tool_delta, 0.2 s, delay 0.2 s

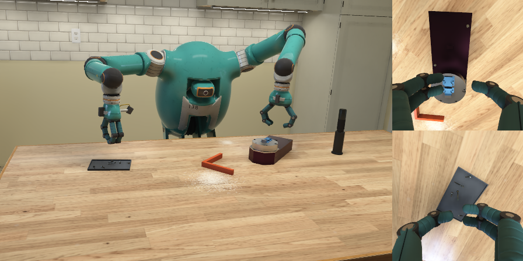R -294 439 1323, -5 100 0, 61 3 -79, 15, tips 0 -16 130, 12 16 131, -12 16 131. L 339 397 1473, -1 100 0, 85 1 -53, 46, tips 0 32 129, 12 -31 131, -12 -31 131. Base. Camera 527, 1 28 96, 100 -4 0

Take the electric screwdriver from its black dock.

R507496534502494591485t500505496i500492497m500493497 L567559473499498502502t500501500i500499500m500499500 B500500500
